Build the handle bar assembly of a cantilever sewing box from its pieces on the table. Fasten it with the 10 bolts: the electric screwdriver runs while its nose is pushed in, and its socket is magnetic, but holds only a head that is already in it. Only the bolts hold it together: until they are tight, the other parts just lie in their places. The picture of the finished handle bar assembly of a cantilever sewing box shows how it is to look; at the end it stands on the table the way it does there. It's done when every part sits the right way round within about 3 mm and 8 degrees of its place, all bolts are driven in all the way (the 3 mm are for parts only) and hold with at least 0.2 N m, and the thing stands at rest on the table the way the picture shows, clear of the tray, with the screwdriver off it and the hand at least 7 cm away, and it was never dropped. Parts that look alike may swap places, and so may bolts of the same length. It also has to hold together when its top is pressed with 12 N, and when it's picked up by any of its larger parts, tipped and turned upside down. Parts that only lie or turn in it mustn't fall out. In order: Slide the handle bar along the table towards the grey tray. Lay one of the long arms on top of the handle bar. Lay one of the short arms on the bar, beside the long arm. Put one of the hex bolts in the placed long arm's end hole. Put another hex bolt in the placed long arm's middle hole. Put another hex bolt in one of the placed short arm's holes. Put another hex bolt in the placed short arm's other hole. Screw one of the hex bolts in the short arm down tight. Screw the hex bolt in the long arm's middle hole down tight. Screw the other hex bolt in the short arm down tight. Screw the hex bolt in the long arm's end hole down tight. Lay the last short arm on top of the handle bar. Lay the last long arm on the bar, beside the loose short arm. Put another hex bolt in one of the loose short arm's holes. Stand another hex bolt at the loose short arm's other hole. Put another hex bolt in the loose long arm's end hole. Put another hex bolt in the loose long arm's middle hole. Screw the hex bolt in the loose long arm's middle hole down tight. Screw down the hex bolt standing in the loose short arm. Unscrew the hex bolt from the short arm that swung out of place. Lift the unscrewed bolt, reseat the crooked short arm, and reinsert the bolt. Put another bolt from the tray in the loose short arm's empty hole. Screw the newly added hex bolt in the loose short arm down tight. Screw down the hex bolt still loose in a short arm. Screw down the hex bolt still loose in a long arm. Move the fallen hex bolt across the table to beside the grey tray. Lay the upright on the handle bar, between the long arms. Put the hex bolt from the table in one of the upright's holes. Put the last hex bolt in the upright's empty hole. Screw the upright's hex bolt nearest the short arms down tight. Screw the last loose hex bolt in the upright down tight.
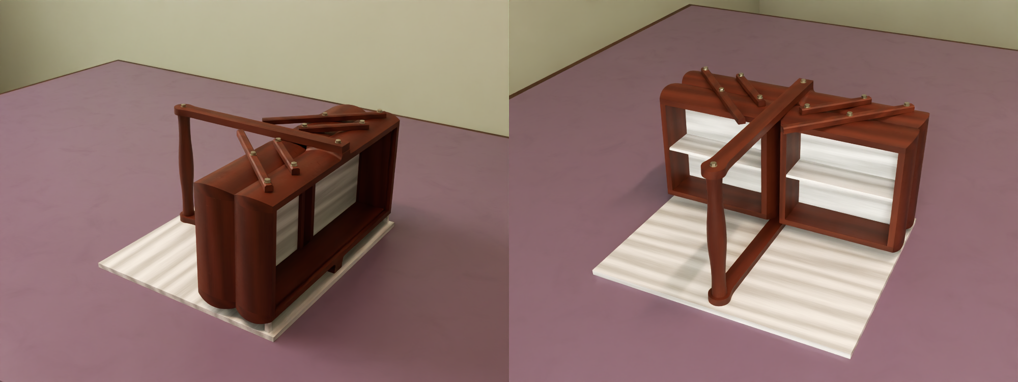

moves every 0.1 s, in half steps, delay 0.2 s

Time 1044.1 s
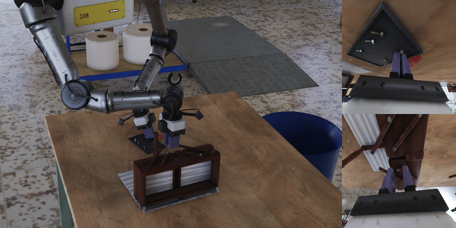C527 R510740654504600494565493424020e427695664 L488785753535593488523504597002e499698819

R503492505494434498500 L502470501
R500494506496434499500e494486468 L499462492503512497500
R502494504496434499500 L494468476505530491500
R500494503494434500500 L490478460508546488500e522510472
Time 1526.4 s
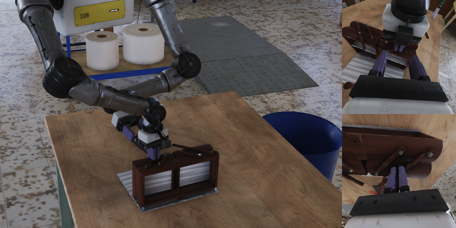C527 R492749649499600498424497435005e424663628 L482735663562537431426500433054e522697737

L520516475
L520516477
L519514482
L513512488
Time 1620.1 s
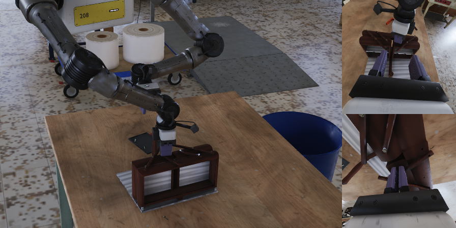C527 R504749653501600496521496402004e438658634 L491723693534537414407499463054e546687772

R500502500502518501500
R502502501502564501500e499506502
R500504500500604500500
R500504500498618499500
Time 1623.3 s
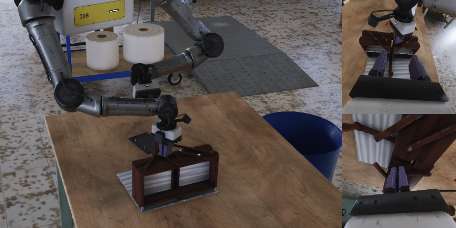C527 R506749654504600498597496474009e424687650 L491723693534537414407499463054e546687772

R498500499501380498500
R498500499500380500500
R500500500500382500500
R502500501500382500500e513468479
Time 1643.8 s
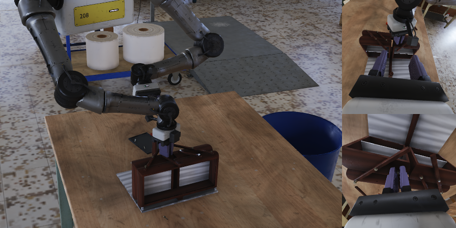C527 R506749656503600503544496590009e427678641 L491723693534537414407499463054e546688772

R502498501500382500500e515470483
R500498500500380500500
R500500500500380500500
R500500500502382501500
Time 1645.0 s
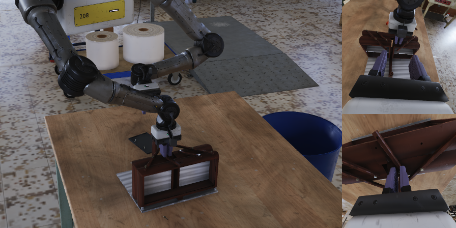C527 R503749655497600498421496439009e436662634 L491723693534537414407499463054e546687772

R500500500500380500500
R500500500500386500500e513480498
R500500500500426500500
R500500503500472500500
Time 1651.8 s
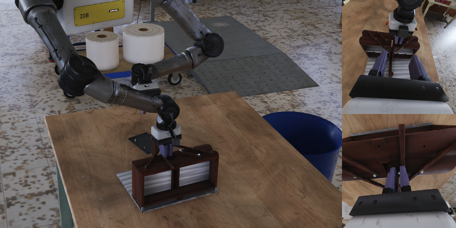C527 R503749655497600497435496424009e436662634 L491723693534537414407499463054e546687772

R500500500500382500500e514480496
R500500500500396500500
R500500500500440500500
hold
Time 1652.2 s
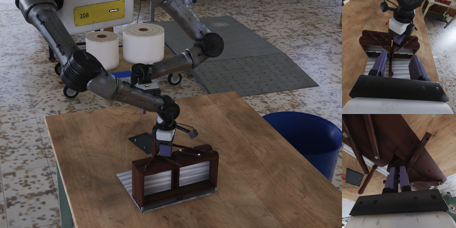C527 R504749653500600496514496401009e438658634 L491723693534537414407499463054e546687772

R500500500500498500500
hold
hold
hold
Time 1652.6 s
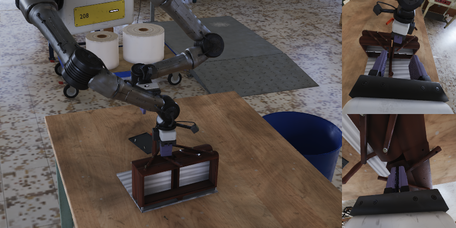C527 R504749653501600496522496403005e438658634 L491723693534537414407499463054e546687772

hold
hold
hold
hold
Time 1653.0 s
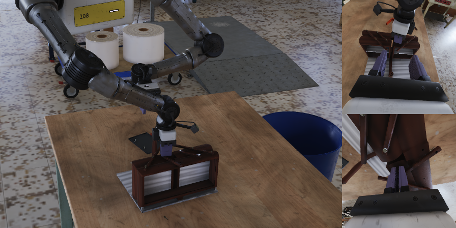C527 R504749653501600496522496403005e438658634 L491723693534537414407499463054e546687772

R500500500500504500500
R500500500500540500500
R499500502500586500500
R499500502500610500500e492514503
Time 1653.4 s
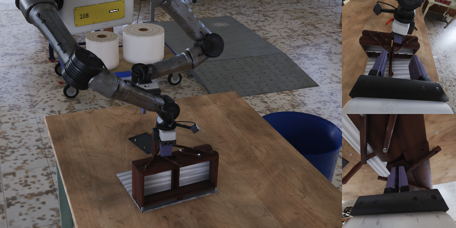C527 R504749653500600496510496401005e438659634 L491723693534537414407499463054e546687772

R500500503502616501500
R500502503500616500500
R500502503500618500500
R500502503501618498500e489518504
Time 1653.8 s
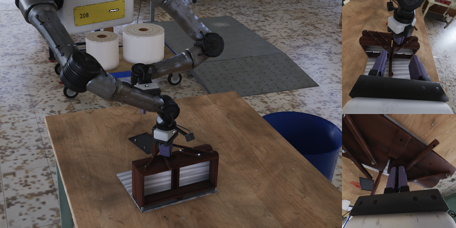C527 R502749654497600497432496427004e435662635 L491723693534537414407499463054e546687772

R500502503501618498500
R500502503500618500500
R500502503502618501500
R500502503500618500500e489522506
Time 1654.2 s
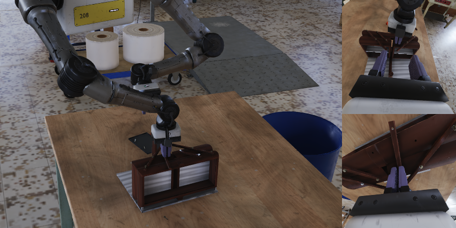C527 R503749656497600500400497495005e433667636 L491723693534537414407499463054e546687772

R500502503500618500500
R500502500501616498500
R500500500501618498500
R500500500500618500500e488522514
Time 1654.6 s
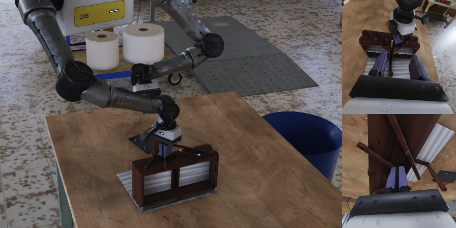C527 R504749657498600503441496581005e430672638 L491723693534537414407499463054e546688772

R500502500500616500500
R500502500500616500500
R500502500503618500500
R500502500501618498500e490524518
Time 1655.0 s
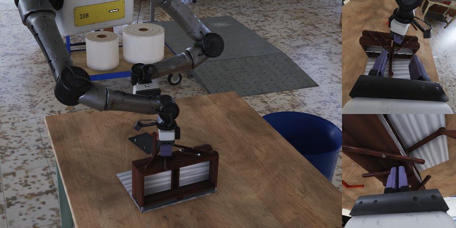C527 R506749657501600504514496599005e427678641 L491723693534537414407499463054e546687772

R500502500500618500500
R499502502500618500500
R500502503500618500500
R500502503500618500500e493526526
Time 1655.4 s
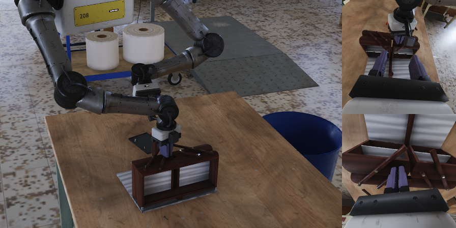C527 R506749655504600501591496542005e425684646 L491723693534537414407499463054e546687772

R502502501500618500500
R502502501501616498500
R502502501501616498500
R502502501500618500500e497526537
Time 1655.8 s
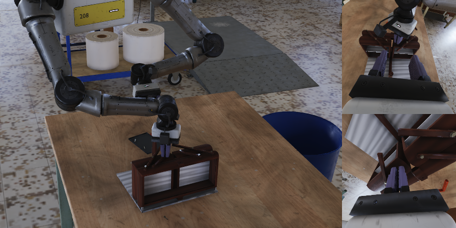C527 R505749653503600498594496467004e424690652 L491723693534537414407499463054e546687772

R503502503500612500514
R503502500500538500505
R503500500500446500500e502486480
R503500500500394500500
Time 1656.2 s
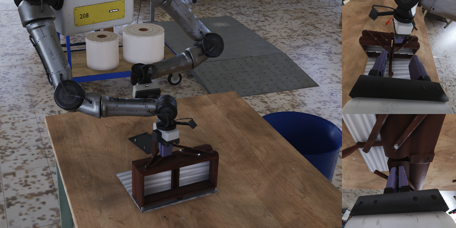C527 R504749653501600496542496409005e423694658 L491723693534537414407499463054e546687772

R501500498501382498500
R500500500501382498500e503470460
R498498499500382500500
R498498499500382500500
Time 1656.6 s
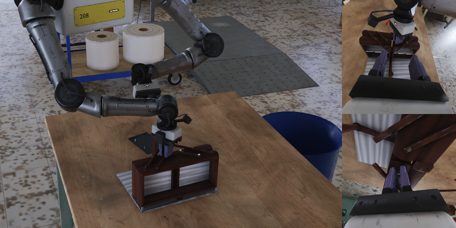C527 R506749654504600498593496462010e424688651 L491723693534537414407499463054e546687772

R500500500500384500500
R502500501500384500500e511470472
R500498500500384500500
R500498500500384500500
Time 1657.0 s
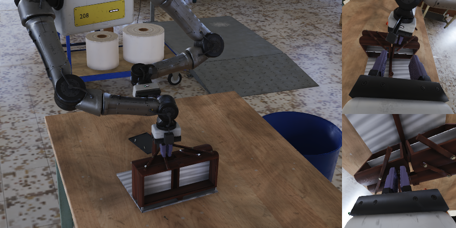C527 R506749655504600502582496557010e426682644 L491723693534537414407499463054e546687772

R500500500502384501500
R500500500502384501500e514470481
R500500500500384500500
R500500500500384500500 L500500500
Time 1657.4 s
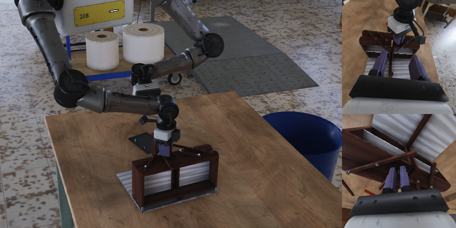C527 R506749657501600504509496600010e428676640 L491723693534537414407499463054e546687772

R500500500500382500500
R500500500500384500500e513470488
R500498500500384500500
R500498500500384500500
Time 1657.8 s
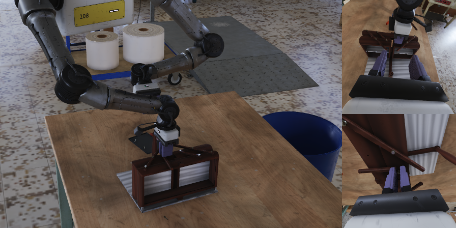C527 R504749657498600503429496570010e431671637 L491723693534537414407499463054e546687772

R500500500500384500500
R500500500500382500500
R500500500500382500500e515476492
R500500500500384500500
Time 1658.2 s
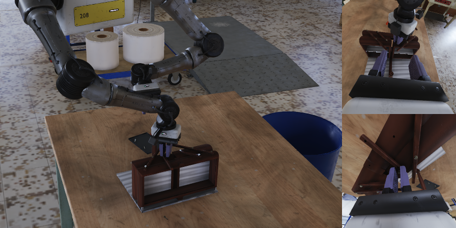C527 R503749656496600501400496501010e433666635 L491723693534537414407499463054e546687772

R500500500500384500500
R500500500500384500500
R500500500500384500490e514478496
R500500500500384500500
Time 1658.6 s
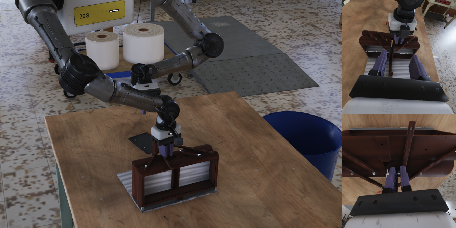C527 R503749654498600497444496417010e436662634 L491723693534537414407499463054e546687772

R500500500500386500500
R500500500500422500500
R502500501500468500500
hold
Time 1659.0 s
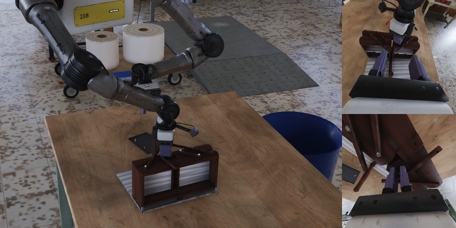C527 R504749653501600496516496401005e438658634 L491723693534537414407499463054e546687772

hold
hold
hold
hold
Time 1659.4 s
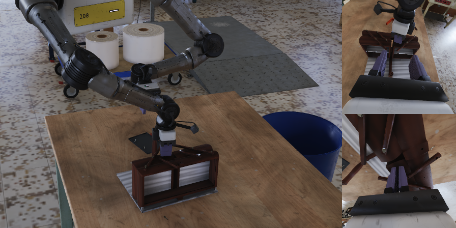C527 R504749653501600496520496402004e438658634 L491723693534537414407499463054e546687772

hold
hold
hold
hold
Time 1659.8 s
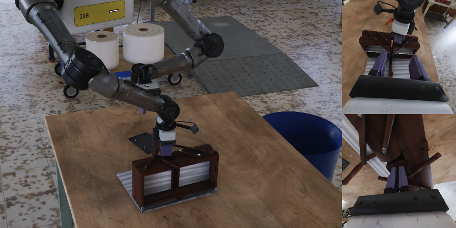C527 R504749653501600496519496402004e438658634 L491723693534537414407499463054e546687772

hold
hold
hold
hold
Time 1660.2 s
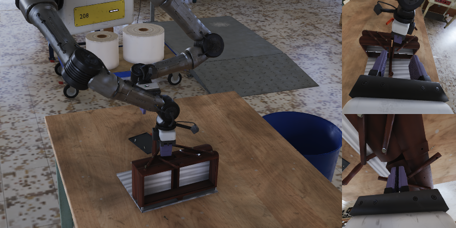C527 R504749653501600496519496402004e438658634 L491723693534537414407499463054e546687772

hold
hold
hold
hold
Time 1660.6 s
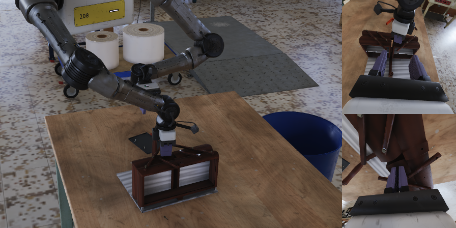C527 R504749653501600496519496402004e438658634 L491723693534537414407499463054e546687772

L501506493500496500500
R499504502 L501522469500484500500
R497508503 L498536445500474500500
R496512502 L495540437500468500500
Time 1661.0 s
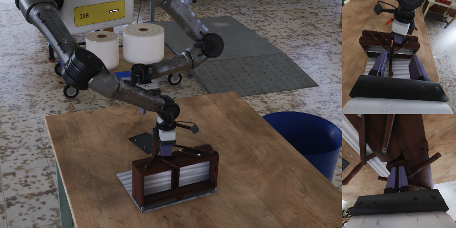C527 R504749653501600496519496402004e438658634 L491725690539537416409499458054e544690770

R495516503 L495536442501468498500
R493520505 L494528455501474498500
R493524505 L496520465500478500500e459518459
R490528505 L496512478502484501500
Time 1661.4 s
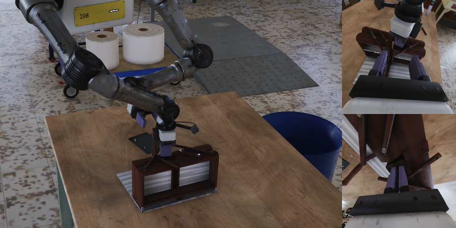C527 R504749653501600496519496402004e438658634 L490732678555537425420500441054e530698759

R490532505502506501500 L496506486500492500500
R488534505502524501500
R488536505500546500500
R488536505500570503500e494526510
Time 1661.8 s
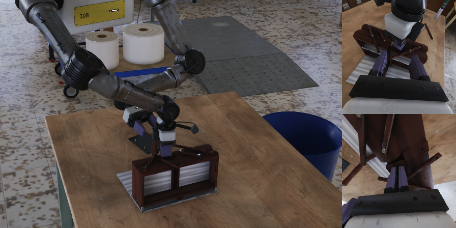C527 R504749653501600496515496401004e437659634 L490734673562537431426500433054e526700754

R488536505500586503500
R488536505500586503500
R488534505502578501500
R486534504500566500500
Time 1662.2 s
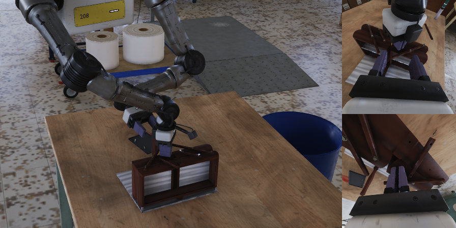C527 R503749654499600496464496407005e436661634 L490734673562537431426500433054e526700754

R486534504499550502500
R489534504500534503500
R489534504502520501500e501514511 L497500503
R489534504502510501500
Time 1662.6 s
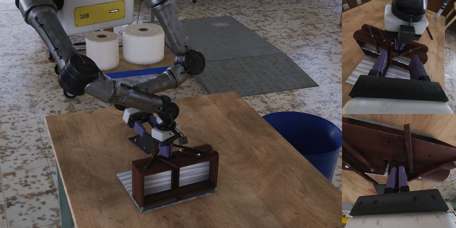C527 R502749655498600497427497432005e435664634 L490734673562537431425500433054e526700754

hold
hold
hold
hold
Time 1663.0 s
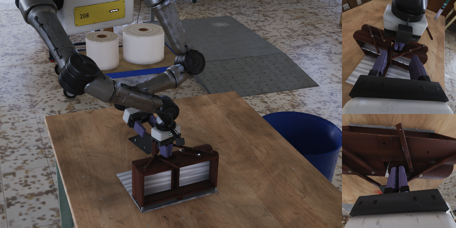C527 R502749655498600498424497435005e435663634 L490734673562537431425500433054e526700754

R486536504 L500502500
R485538505 L505506494
R485540505 L513510485
R485544505 L519514479
L521516476
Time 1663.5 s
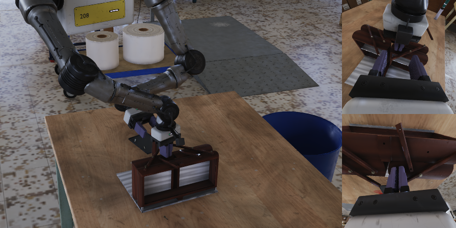C527 R502749655498600498424497435005e435663634 L492736670562536431426500433054e526700753

L522516474502498501500
L522516474
L520516475
L517514480
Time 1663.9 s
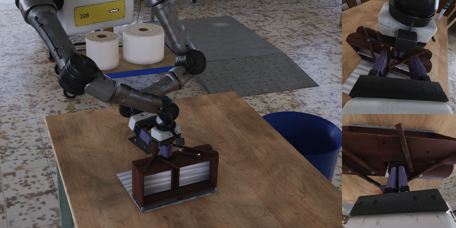C527 R502749655498600498424497435005e435663634 L498739663563537431426500433054e527699750

L512510486
L508506494
L505506497500502500460
L504504498500502500460
